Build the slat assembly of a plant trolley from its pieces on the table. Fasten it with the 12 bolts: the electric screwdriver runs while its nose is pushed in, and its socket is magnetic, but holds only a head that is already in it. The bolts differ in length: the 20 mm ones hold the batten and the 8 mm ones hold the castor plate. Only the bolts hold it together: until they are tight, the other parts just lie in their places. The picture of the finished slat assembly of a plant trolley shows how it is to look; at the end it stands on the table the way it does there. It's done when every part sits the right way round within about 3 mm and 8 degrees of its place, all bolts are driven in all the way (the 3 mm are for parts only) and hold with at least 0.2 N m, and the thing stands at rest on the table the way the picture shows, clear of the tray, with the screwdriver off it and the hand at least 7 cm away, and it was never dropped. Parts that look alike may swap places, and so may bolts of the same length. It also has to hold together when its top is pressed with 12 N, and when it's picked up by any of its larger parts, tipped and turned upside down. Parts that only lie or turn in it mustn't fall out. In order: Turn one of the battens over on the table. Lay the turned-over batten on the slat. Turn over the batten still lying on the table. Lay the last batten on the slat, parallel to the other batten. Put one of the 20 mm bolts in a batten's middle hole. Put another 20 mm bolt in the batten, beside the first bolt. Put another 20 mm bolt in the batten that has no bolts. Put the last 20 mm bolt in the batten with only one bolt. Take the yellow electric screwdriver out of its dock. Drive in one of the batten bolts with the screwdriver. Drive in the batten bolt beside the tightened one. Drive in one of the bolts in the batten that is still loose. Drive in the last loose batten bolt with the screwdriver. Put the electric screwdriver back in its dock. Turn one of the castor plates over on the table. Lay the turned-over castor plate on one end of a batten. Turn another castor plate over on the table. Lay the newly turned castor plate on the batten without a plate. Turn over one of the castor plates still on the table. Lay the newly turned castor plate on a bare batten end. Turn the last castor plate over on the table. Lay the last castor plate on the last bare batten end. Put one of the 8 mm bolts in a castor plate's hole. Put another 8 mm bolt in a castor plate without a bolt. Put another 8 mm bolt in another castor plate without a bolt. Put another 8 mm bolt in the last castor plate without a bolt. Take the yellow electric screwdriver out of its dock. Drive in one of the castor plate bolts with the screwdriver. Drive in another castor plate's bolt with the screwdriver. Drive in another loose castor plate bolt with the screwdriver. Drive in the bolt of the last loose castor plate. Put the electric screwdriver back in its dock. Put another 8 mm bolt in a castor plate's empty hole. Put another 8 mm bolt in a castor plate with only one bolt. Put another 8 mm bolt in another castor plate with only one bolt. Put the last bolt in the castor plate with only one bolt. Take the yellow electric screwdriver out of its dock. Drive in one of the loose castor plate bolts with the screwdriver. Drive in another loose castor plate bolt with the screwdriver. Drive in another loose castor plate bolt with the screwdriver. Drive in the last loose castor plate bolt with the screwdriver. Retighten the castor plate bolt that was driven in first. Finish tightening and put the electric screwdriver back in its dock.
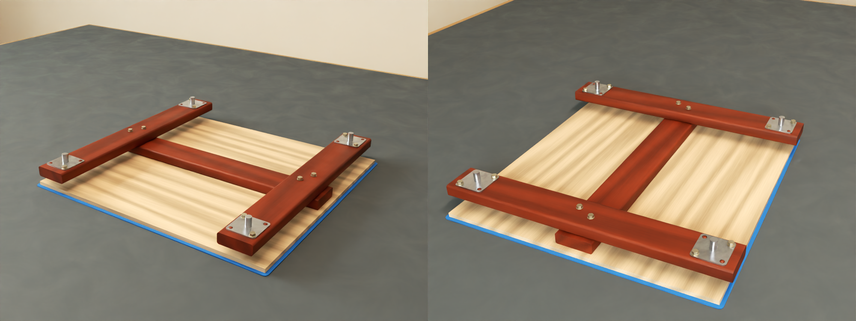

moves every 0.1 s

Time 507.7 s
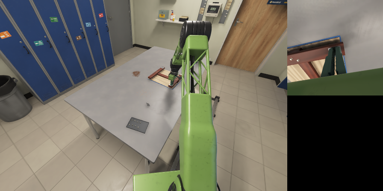C543 R574683488499600499440498420006e564542404 E495542

hold
R500502501
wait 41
R500501500
R500500500
hold
R500500500500500500508
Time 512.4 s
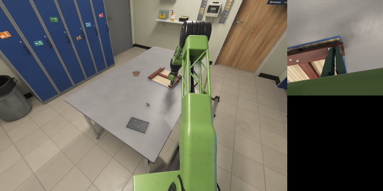C543 R574683488499600499440498420006e564542404 E495542

hold
hold
hold
R500500500500500500507
R501493500
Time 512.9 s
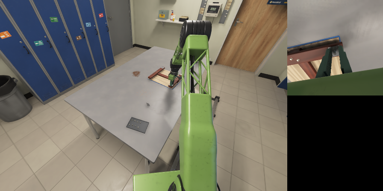C543 R574682488499600499440498420020e564541404 E495542

R500485500500500500507
R490480490
R479480479500500500505
R471484471
R466491466500500500507
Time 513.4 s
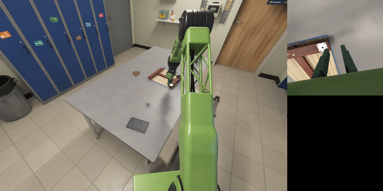C543 R564673478499600499440499420038e559531397 E495542

R465495464
R465497464499500501506
R465500464
R463503464499500500506
R463504464
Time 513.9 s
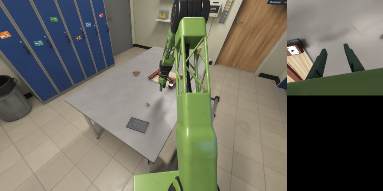C543 R544673458499600499440498420051e547520388 E495542

R464504464500500500503
R465506464
R464507464
R465508465
R466509465
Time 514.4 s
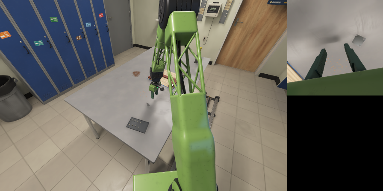C543 R524677438499600499440499420053e533514381 E495542

R468511467
R471511470
R478509477
R484507485
R492504492
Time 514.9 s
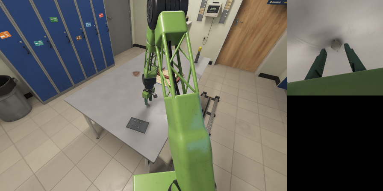C543 R512682425499600499440499420053e522514379 E495542

hold
R500500500
hold
hold
hold
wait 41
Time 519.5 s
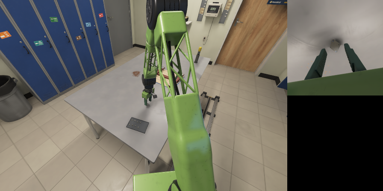C543 R511682424499600499440498420053e521514379 E495542

R500500500500499500504
R500500500500494500500
R500499499500488499500
R500498499499480498496
R499498500499474498500
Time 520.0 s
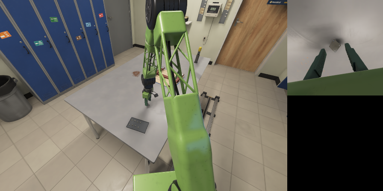C543 R511682424501600498461498408053e521514378 E495542

R499498500499472498500
R499498499499471498500
R499498500499471497500
R499498500499471497500
R499499500498471497500
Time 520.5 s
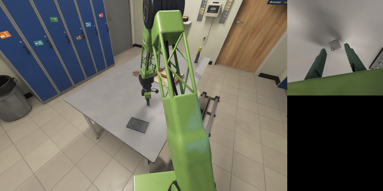C543 R510681424506600498511497401054e518513377 E495542

R500499500498471497505
R500499500497471498500
R500499499497471497500
R500500500497471497497
R499500499497471497500
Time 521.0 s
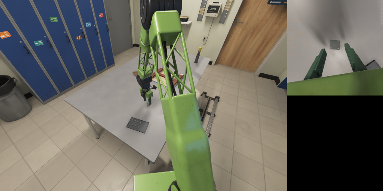C543 R510680424513599498567490426056e516514377 E495542

R499500499497472497500
R499500500496472497500
R500500500496471497500
R500500500496471496500
R500500500496472496500
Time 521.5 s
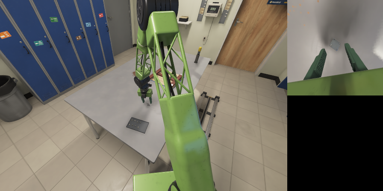C543 R509680423520598500595480474056e513514376 E495542

R500501500495472497504
R500500499495471496500
R499500500495471496500
R499501500494472496497
R500501500494472496500
